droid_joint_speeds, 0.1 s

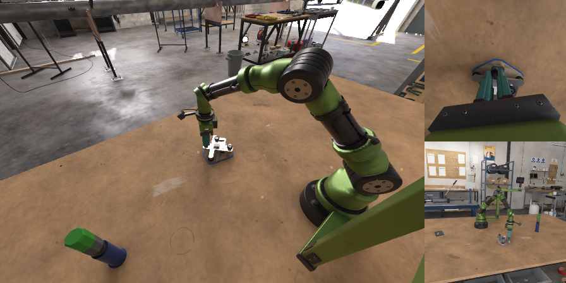R joints -41 43 -29 84 4 70 105, 454 184 69, -1 1 -100, 88 -47 -1, 14. Camera 46 452 550, 57 -42 -70, -59 -80 0

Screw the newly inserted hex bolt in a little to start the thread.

[-0.04, -0.04, 0.00, 0.06, 0.01, -0.04, 0.03, 0.90]
